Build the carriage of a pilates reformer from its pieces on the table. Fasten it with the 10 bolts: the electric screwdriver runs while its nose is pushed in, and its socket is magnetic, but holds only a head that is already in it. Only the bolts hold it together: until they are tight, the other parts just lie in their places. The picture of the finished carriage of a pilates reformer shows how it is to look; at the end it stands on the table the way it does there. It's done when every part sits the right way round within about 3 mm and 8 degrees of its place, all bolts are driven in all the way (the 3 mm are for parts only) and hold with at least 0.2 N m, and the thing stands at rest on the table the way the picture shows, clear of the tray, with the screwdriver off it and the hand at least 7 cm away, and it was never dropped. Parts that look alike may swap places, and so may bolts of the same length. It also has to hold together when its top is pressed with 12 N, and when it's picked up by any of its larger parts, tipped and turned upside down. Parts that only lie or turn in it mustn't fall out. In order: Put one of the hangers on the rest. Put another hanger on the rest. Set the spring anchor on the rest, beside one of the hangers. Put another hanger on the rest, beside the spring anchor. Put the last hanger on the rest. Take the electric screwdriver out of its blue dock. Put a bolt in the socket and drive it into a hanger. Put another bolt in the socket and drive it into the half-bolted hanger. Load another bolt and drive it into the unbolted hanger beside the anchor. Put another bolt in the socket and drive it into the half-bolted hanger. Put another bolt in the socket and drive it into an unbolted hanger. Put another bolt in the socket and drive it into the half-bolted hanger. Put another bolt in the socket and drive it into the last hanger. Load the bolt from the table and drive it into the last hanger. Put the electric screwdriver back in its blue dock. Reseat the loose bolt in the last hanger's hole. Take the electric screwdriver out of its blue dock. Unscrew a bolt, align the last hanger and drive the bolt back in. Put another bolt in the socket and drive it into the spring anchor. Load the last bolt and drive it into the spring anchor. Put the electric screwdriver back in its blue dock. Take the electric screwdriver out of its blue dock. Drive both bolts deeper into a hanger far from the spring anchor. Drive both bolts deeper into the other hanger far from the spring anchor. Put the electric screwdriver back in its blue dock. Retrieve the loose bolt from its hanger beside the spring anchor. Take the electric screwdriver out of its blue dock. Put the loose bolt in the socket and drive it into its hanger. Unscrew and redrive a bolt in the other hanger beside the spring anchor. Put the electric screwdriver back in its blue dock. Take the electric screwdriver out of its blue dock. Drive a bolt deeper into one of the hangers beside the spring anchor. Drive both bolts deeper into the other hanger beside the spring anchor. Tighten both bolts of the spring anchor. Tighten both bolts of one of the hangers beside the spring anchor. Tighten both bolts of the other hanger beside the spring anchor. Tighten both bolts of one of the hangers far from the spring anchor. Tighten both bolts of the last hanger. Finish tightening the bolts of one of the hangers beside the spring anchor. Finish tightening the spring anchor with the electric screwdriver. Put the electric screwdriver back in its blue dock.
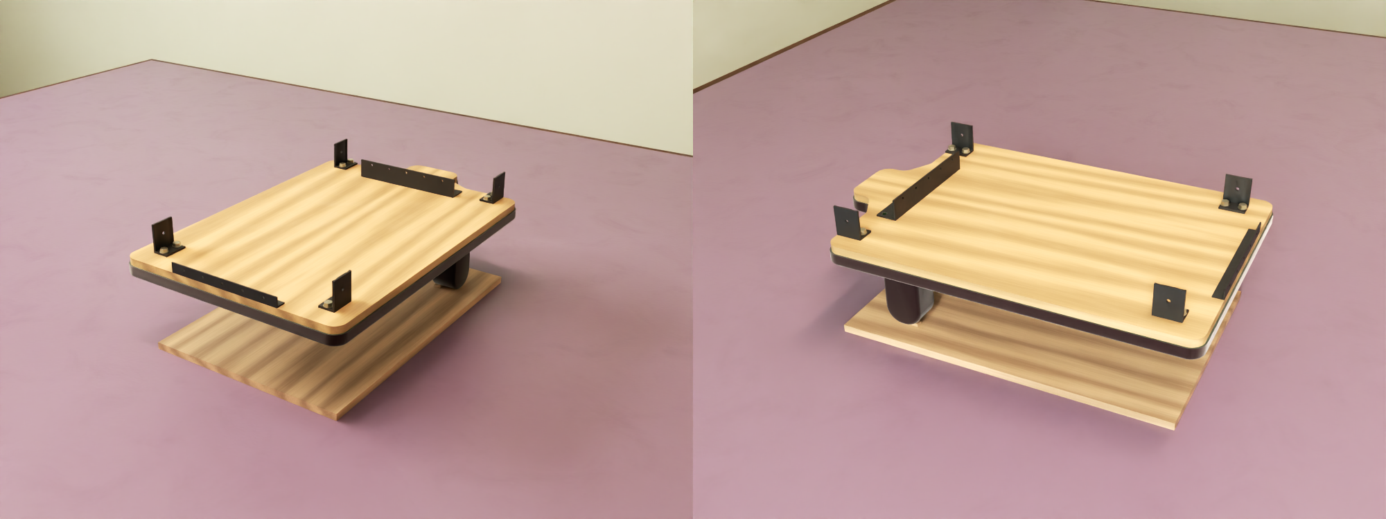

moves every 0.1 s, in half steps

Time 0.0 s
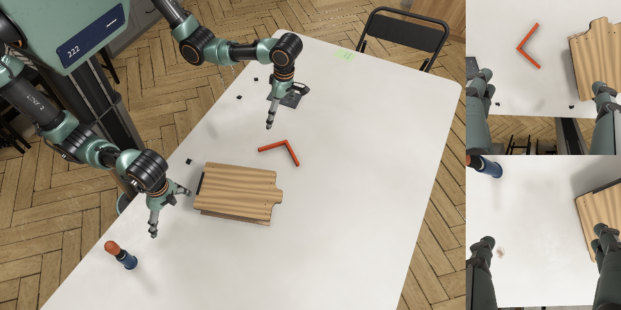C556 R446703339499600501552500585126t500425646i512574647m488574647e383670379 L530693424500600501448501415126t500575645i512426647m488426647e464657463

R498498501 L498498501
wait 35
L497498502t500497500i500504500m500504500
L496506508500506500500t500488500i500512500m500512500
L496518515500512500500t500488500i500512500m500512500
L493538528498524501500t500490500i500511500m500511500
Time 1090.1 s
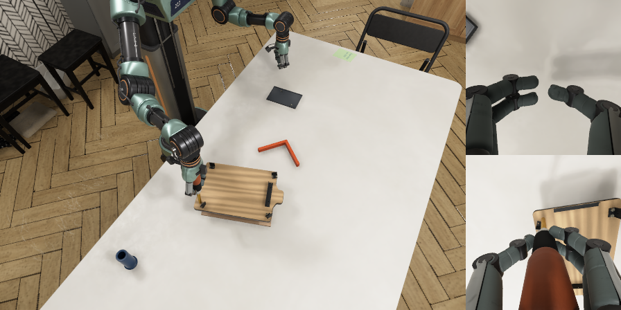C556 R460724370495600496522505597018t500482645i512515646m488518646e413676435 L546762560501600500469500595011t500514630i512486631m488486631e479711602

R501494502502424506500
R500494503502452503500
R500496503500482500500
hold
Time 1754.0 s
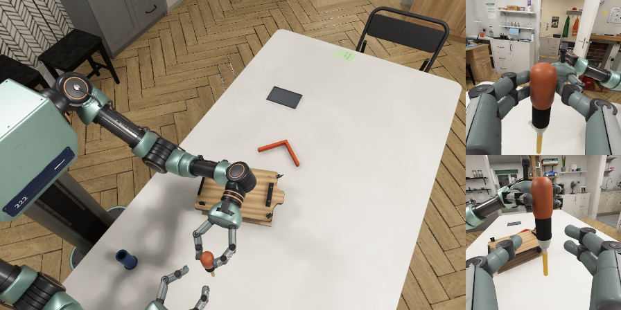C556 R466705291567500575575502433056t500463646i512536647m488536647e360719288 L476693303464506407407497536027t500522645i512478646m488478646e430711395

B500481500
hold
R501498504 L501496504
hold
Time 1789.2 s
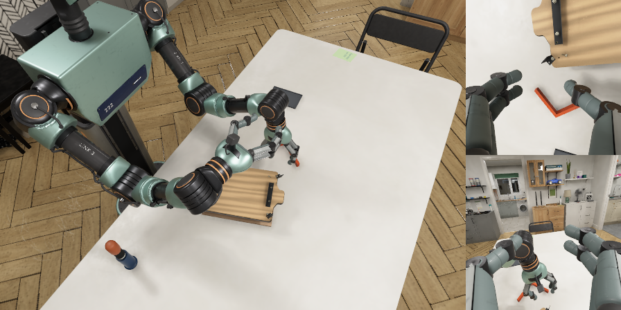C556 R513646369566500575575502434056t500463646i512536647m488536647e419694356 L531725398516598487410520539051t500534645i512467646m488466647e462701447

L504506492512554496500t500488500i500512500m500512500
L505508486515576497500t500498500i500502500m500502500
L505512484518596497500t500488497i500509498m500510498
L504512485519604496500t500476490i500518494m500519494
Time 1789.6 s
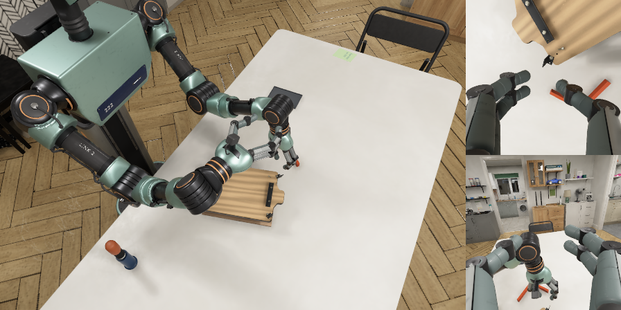C556 R513646369566500575575502434056t500463646i512536647m488536647e419694356 L532727395512599490441516579032t500524645i512476646m488476646e465697445

L502512486518608497500t500467483i500526490m500527489
L502512486516610498500t500476488i500521492m500521492
L503514490516612501500t500517508i500490505m500489505
L501512492514612502500t500521511i500485507
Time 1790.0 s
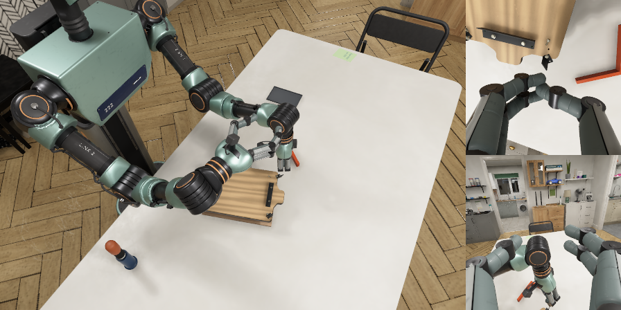C556 R513646369566500575575502434056t500463646i512536647m488536647e419694356 L533730392507600495513504599000t500501636i512494641m488494641e468691443

L500510493512610503500t500520510
L498510494512612503500t500509503
L495510496511612504500
L493510498510612507500t500501500
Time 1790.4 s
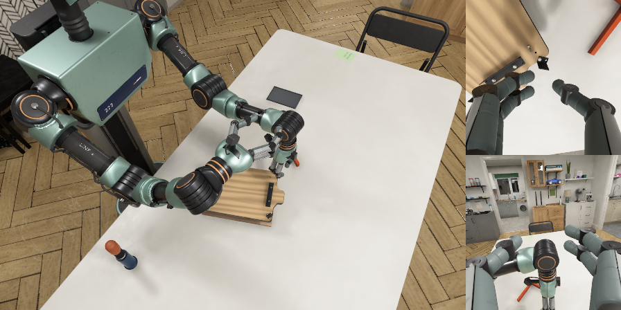C556 R513646369566500575575502434056t500463646i512536647m488536647e419694356 L533733391502600501579498561023t500521645i512480646m488481646e471686441

L492510499507612510500
L493508500507608510500
L494506502506598511500
L492502503504580509500
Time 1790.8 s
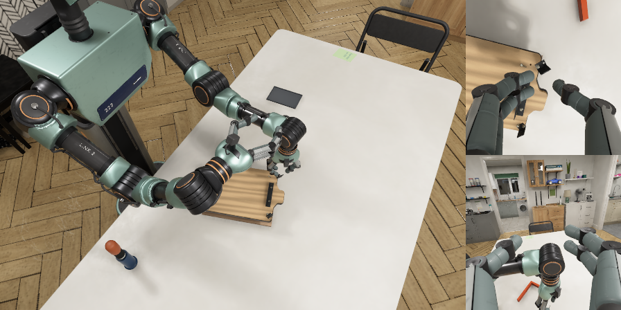C556 R513646369566500575575502434056t500463646i512536647m488536647e419694356 L532735391497600507600504491024t500521645i512480646m488480646e473680439

L494500505502554506500
L495500504501532504500
L497498502501516502500
hold
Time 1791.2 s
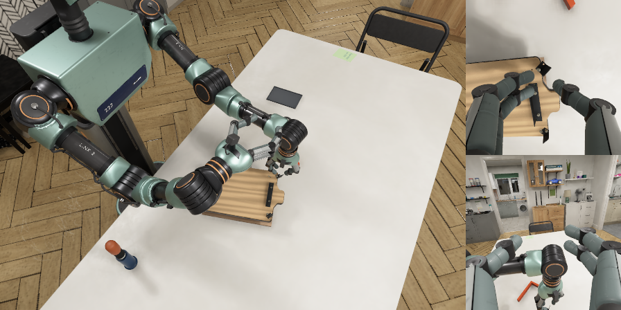C556 R513646369566500575575502434056t500463646i512536647m488536647e419694356 L532736391495599510593508464024t500521645i512480646m488480646e474677439

hold
hold
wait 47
Lt500496500i500504500m500504500
L495504504498504501500t500495500i500505500m500505500
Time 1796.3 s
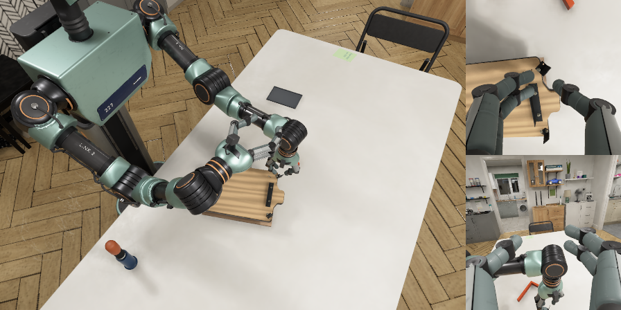C556 R513646369566500575575502434056t500463646i512536647m488536647e419694356 L532736391496599510593508464023t500520645i512481647m488481646e474678438

L494512502498506501500t500499500i500501500m500501500
L494522502498508501500t500493497i500505498m500505498
L492526503497508500500t500486494i500511496m500511496
L494524505499506498500t500483493i500513495m500513495
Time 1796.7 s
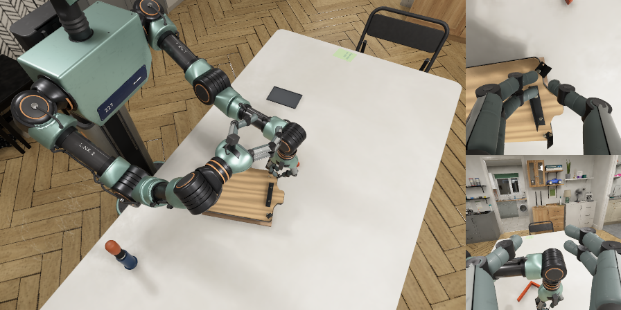C556 R513646369566500575575502434056t500463646i512536647m488536647e419694356 L531740391495600509591508460008t500512643i512487645m488487645e474679439

L495520506t500489496i500510497
L497514502t500510505i500493503m500493503
L497516502
L495512504500496500500
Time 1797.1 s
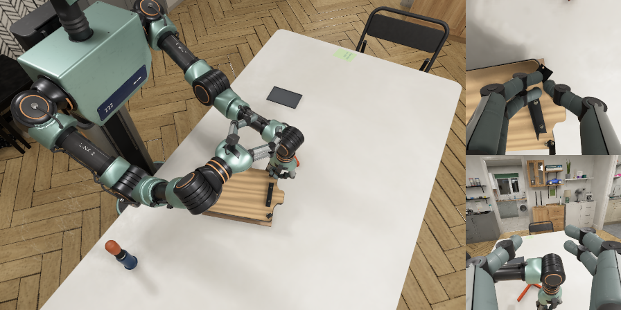C556 R513646369566500575575502434056t500463646i512536647m488536647e419694356 L531744391496600509591508458006t500511644i512489645m488489645e474679439

L496510505498492501500
L498504507498486501500
L499500508500480500500
L498498507500476500500
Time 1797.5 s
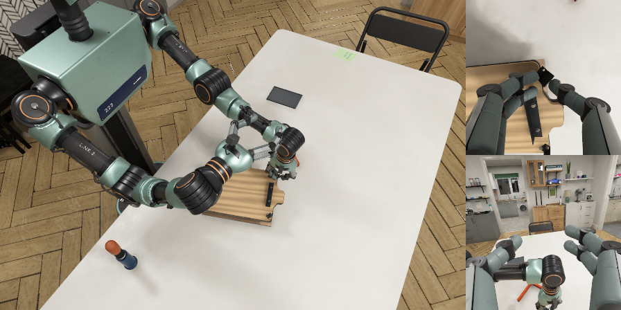C556 R513646369566500575575502434056t500463646i512536647m488536647e419694356 L531746392494600508594508467013t500516645i512485646m488485646e474679439

L498498507500474500500
L496496505500476500500
L496496505500476500500
L496496505500476500500
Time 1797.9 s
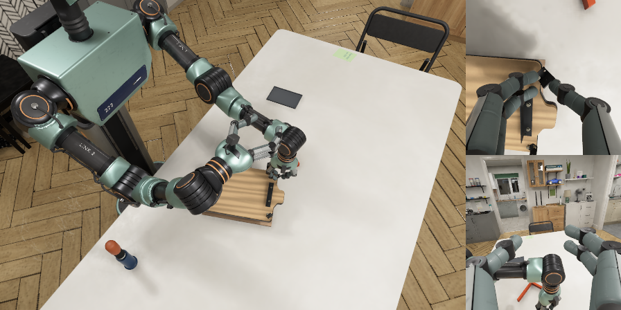C556 R513646369566500575575502434056t500463646i512536647m488536647e419694356 L531746392493599507598508484013t500516645i512485646m488485646e475678440

L496498508500474500500
L495498506500476500500
L495498506500476500500
L498496507500476500500
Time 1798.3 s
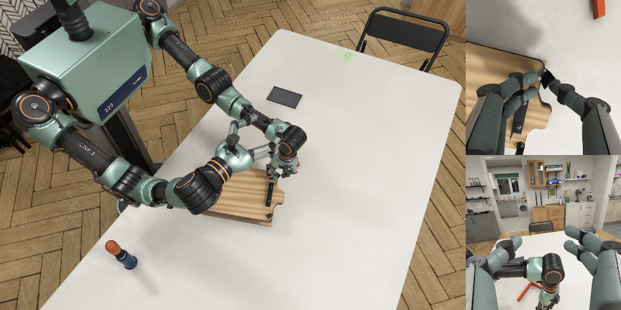C556 R513646369566500575575502434056t500463646i512536647m488536647e419694356 L531746392492599506600508501013t500516645i512485646m488485646e475679440

L498496507500476500500
L496496505500476500500
L496496505500474500500
L495498506500474500500
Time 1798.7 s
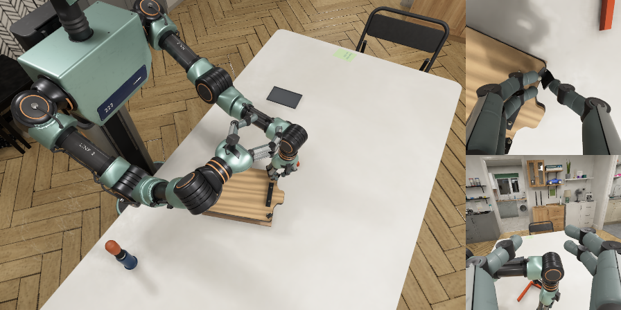C556 R513646369566500575575502434056t500463646i512536647m488536647e419694356 L531746393491599505598508519013t500516645i512485646m488485646e476679441

L496498505500476500500
L496498505500476500500
L496496505500476500500
L495498506500476500500
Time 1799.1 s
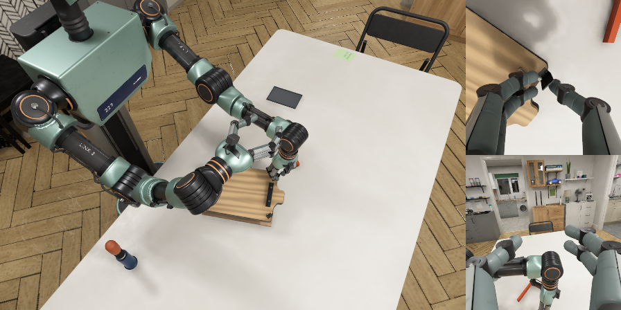C556 R513646369566500575575502434056t500463646i512536647m488536647e419694356 L531746393490599503593508536014t500516645i512485646m488485646e476680442

L495498506500476500500
L495498504500476500500
L495496504500476500500
L495496504500476500500
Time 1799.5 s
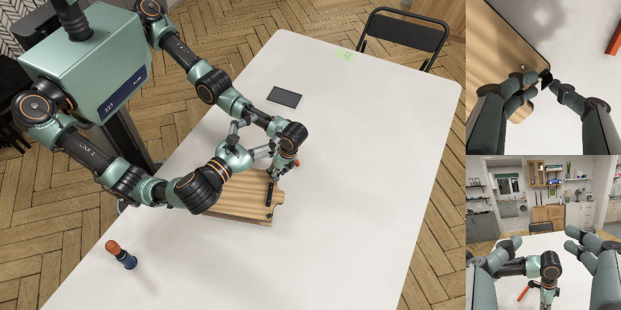C556 R513646369566500575575502434056t500463646i512536647m488536647e419694356 L531746393490599501585508551014t500516645i512485646m488485646e475682443

L495496506500474500500
L495498506500476500500
L496498505500476500500
L495498504500476500500
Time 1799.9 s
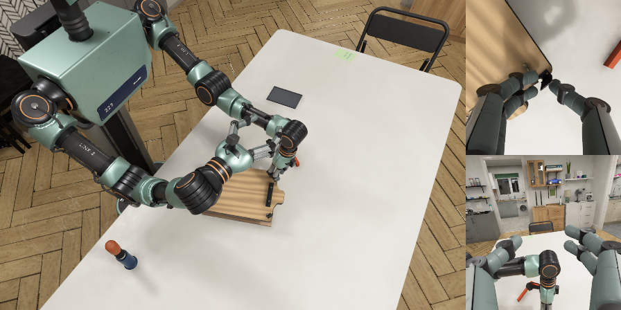C556 R513646369566500575575502434056t500463646i512536647m488536647e419694356 L531746394489599500575508566014t500516645i512485646m488485646e474685443

L495498504500476500500
L496498505500476500500
L498496504500476500500
L498496504500474500500
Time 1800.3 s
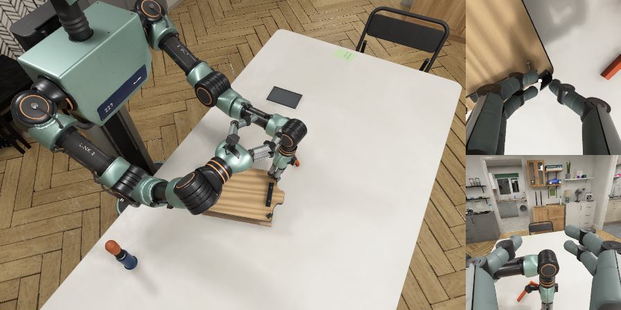C556 R513646369566500575575502434056t500463646i512536647m488536647e419694356 L530746394490599498562508578014t500516645i512485646m488485646e474686444

L497498502500474500500
L495498504500476500500
L495498504500476500500
L496498505500476500500
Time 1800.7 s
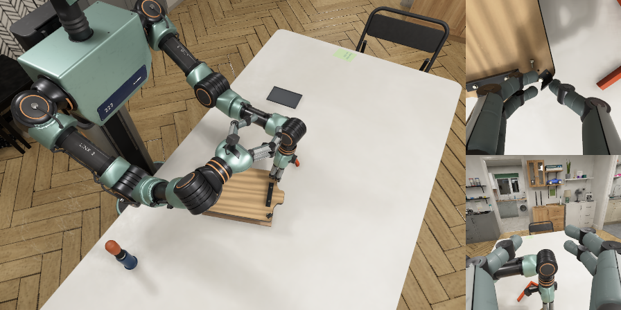C556 R513646369566500575575502434056t500463646i512536647m488536647e419694356 L530746394490599496548508588014t500516645i512485646m488485646e473688445

L498498504500476500500
L497498502500480500500
L497498502500486500500
L497498502500492500500
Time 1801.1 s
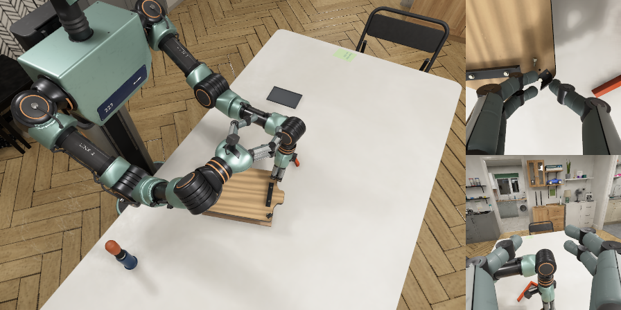C556 R513646369566500575575502434056t500463646i512536647m488536647e419694356 L530746394491599495535508593014t500516645i512485646m488485646e472690445

hold
hold
hold
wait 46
L497496502500498500500
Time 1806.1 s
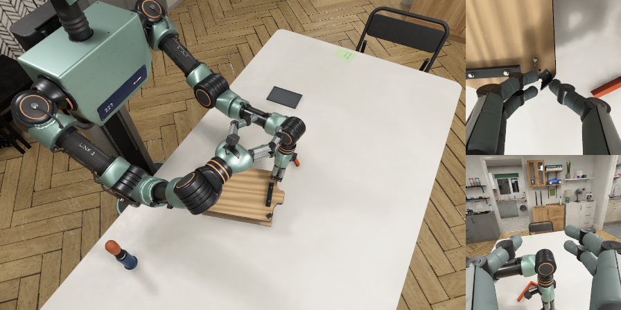C556 R513646369566500575575502434056t500463646i512536647m488536647e419694356 L530746394491599495533508594014t500516645i512485646m488485646e472690446

L497498502500494500500
L497498502500488500500
L495498504499482498500
L496498505500478497500
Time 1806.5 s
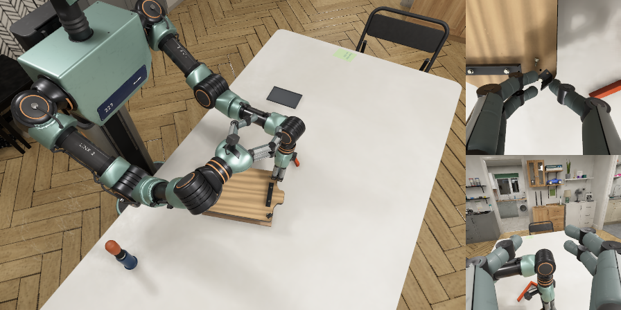C556 R513646369566500575575502434056t500463646i512536647m488536647e419694356 L530746394491599494526508596014t500516645i512485646m488485646e472691446

L495498504502476499500
L497498502500474500500
L497498502500474500500
L497498502500476500500
